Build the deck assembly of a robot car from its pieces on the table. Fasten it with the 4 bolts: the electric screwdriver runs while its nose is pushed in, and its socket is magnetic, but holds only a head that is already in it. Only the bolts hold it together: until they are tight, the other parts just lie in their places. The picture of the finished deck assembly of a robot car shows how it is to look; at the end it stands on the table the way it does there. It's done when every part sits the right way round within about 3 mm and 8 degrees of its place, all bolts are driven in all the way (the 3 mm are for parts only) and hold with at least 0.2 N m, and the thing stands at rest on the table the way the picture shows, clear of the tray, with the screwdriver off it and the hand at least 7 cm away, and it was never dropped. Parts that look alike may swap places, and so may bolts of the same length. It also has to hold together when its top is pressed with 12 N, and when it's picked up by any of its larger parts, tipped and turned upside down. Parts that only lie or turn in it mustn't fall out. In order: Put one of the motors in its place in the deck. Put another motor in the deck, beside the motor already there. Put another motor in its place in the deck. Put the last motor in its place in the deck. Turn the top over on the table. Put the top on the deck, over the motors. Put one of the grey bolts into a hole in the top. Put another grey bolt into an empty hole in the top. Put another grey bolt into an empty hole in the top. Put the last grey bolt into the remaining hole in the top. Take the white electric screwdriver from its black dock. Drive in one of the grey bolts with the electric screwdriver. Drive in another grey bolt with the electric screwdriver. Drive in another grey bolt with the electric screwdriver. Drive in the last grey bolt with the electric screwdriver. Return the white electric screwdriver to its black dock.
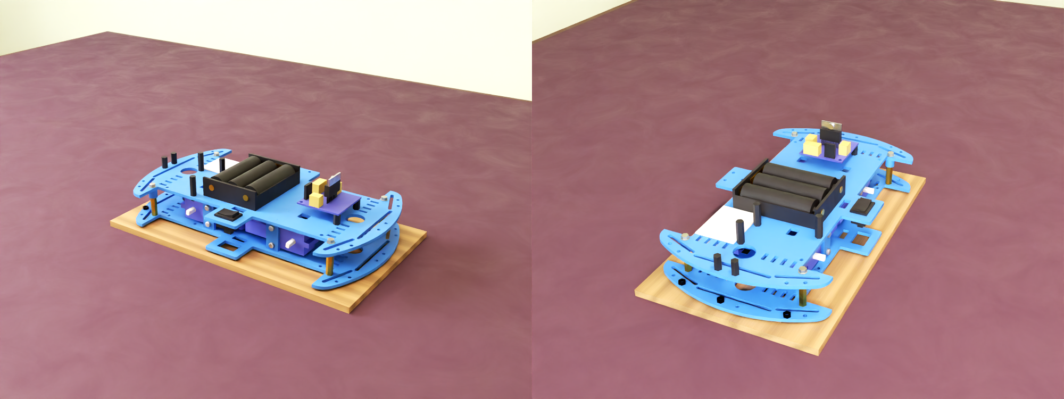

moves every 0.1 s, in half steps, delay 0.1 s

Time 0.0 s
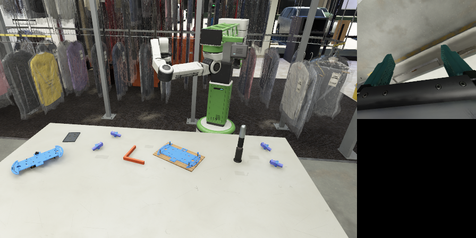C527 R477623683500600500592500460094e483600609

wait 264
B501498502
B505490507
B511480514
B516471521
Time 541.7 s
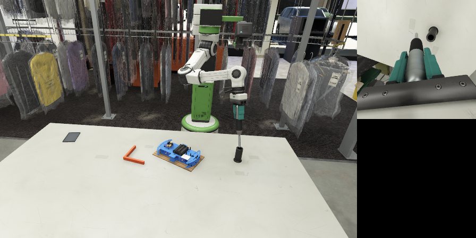C527 R581632509511592463471539588031e512598586

R411510502463486505500e419540580
R403516508478490510500
R400518513498492514500
R402520518518492518500
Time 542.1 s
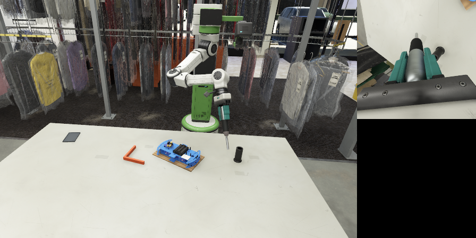C527 R561635510510586449461550577031e498604600

R406520519533490521500
R416522520545488518500
R429522520548486513500e497442476
R444518520543484509500
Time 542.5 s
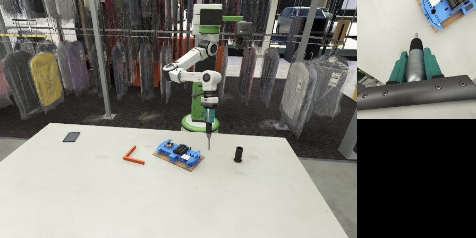C527 R543641514502597478449520583031e494593598

R459516517536486505500
R476512511527490502500
R485510508518492501500
R493510504
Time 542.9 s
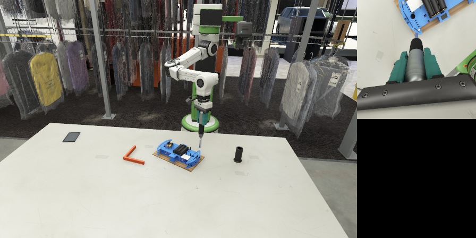C527 R537644517500600499441501581031e497589594

R498508501
R498502499500500500500
hold
hold
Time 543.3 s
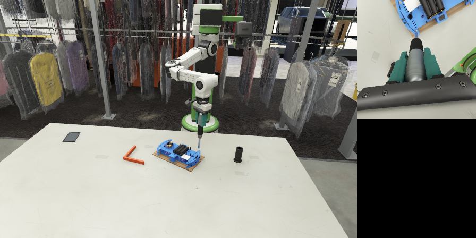C527 R536645517500600500441500580031e497589594

hold
hold
hold
hold
R501498502
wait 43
R498500501
R495502503498500499500
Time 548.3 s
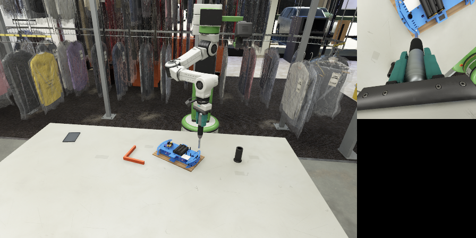C527 R536646517500600500441500580031e497590594

R493506504495500496500
R490510505493500496500
R489512507493500496500
R488510505495500496500
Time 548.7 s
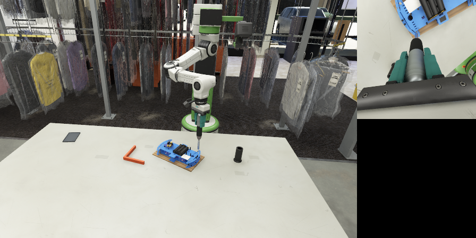C527 R534648518503600496441505580031e494592598

R491508503497500497500
R495508503
R498506501
R500504500
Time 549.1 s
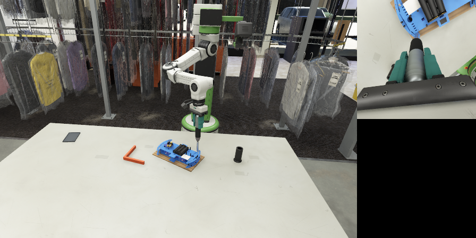C527 R533650518504600494441507580031e493594600

R500506500500500500500
R501508502
hold
R501508502
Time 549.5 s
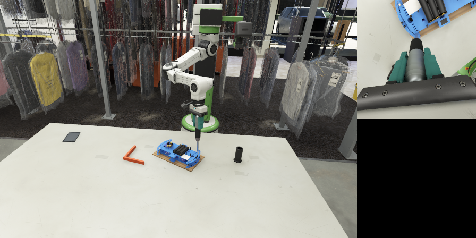C527 R533651518504600493441508580031e493595600

hold
R499508502
R500508500
hold
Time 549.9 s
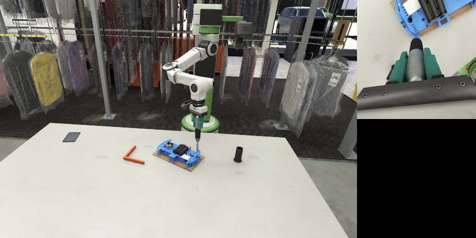C527 R533651518504600494441508580031e493595600

R503506497501500502500
R506506495503500503500
R506506494505500504500
R507506492507500504500
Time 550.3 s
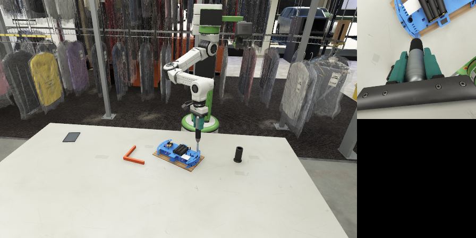C527 R533651517502600497441504580031e495594597

R507506492505500504500
R504508495505500504500
R503508497
hold
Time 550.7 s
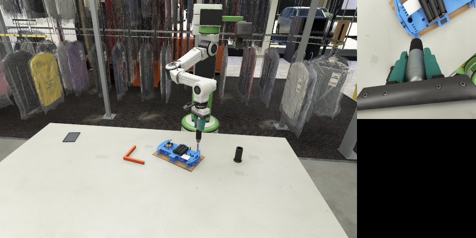C527 R534652516500600500441500580031e498593594

hold
hold
hold
R499508502
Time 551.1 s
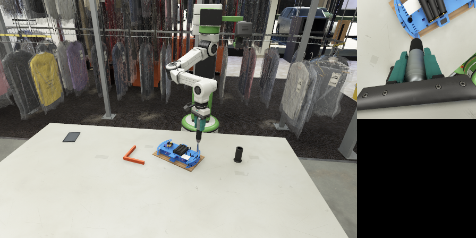C527 R534652516500600500441500580031e498593594

hold
hold
hold
hold
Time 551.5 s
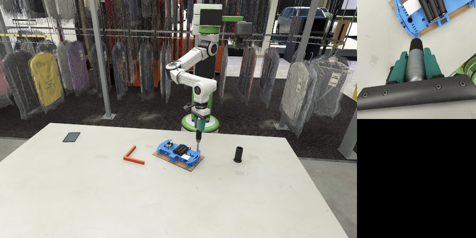C527 R534652516500600500441500580031e498593594

R499508502
hold
R500508500
R500508500
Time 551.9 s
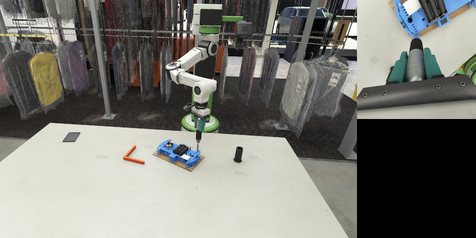C527 R534652516500600500441500580031e498593594

hold
R501508502
R502510501
hold
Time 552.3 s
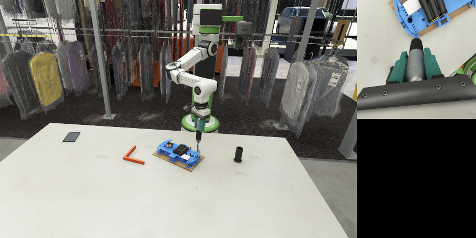C527 R534652516500600500441500580031e498593594

R500508500
Re498498501
hold
hold
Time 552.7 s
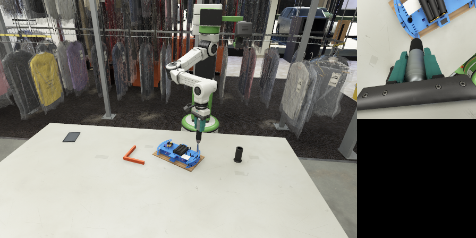C527 R534653516500600500441500580031e498592594

hold
hold
hold
hold
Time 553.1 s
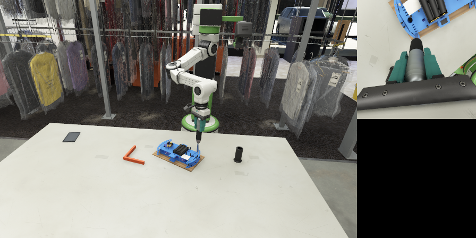C527 R534653516500600500440500580031e498592594

hold
hold
hold
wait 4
R500504500500498500500
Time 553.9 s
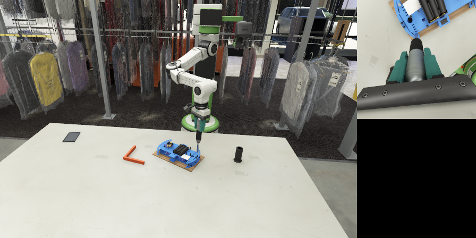C527 R534653516500600500441500580031e498592594

R499500502500494500500
R499498502500492500500
R499498502500492500500
R500498500
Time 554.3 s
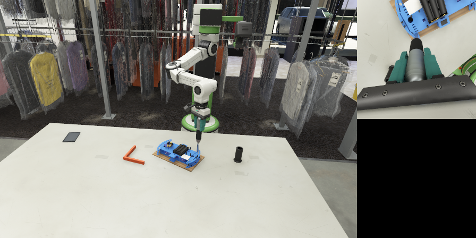C527 R534652516500600500437500577031e498592594

R500496500500498500500
R499494502
R499492502
R500490500
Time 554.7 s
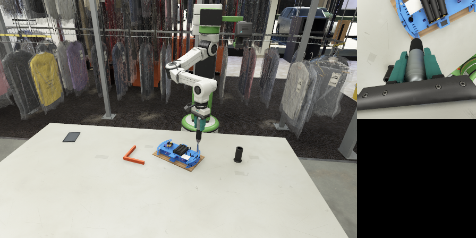C527 R534652516500600500436500577031e498592594

hold
hold
hold
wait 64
R499492502
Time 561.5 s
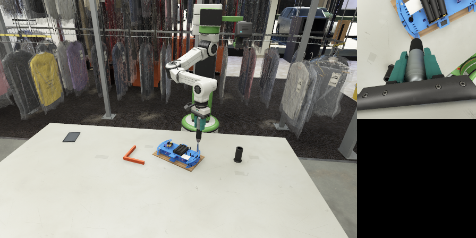C527 R534651516500600500436500577031e498591594

R499486502
R496478501496500501500
R490474499489498501500
R475472499480494502500
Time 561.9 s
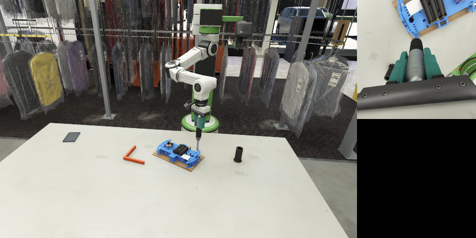C527 R533647516500600496435503576031e496590595

R463474499472492504500
R448476501465494506500
R434476503462496507500e446510573
R419478505465498510500
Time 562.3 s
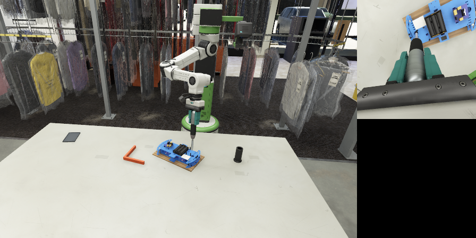C527 R522642516496596472432518571031e485592608

R405486509474502511500
R398492513488506505500
R397496517504510501500
R400498520521510498500
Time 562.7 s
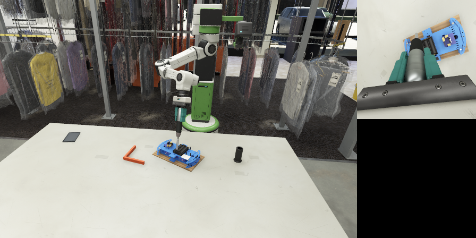C527 R501641518491592463434522572031e478593620

R409502524533508493500e494454486
R422504522536504490500
R440508519536502490500
R458508514530500490500
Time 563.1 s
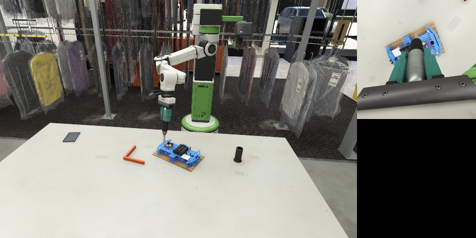C527 R484643522496599489437506578031e479585615

R472506510521498492500
R483506507512498495500
R493508502
R498504501502500501500
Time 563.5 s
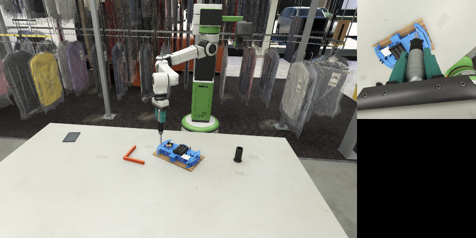C527 R480645524500600499436501577031e481583610

hold
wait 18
R500498500
R498500499
R497502497502500499500
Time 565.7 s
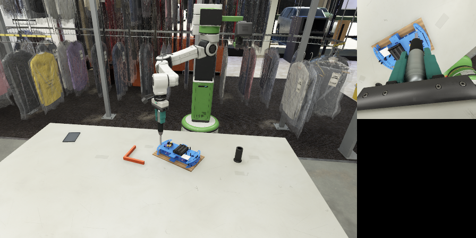C527 R480645524500600500436500577031e482584610

R494504494505500497500
R490506491506500495500
R487508488506500495500
R486510485507500496500
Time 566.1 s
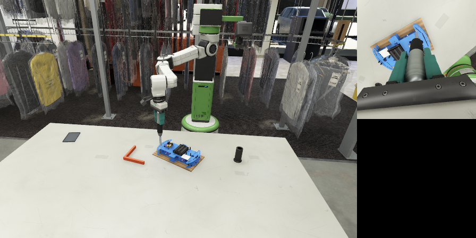C527 R478647522503600504436499577031e485584605

R487510488507500496500
R490508491505500497500
R495506494
R499506496
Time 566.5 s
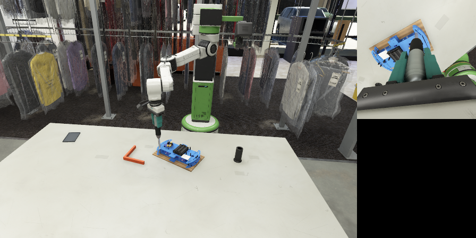C527 R476650520505600508436497577031e491584599

R498504499501500498500
R499504502
hold
R502506501
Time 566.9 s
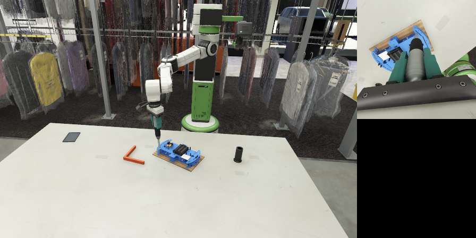C527 R476650519506599508436497577031e491584598

R502508501
R502508501
hold
R501508502
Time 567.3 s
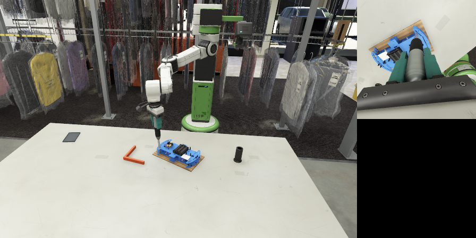C527 R476651519506599509436497577031e492584597

R503508503
R503506503498500501500
R505506506497500503500
R506506508494500505500
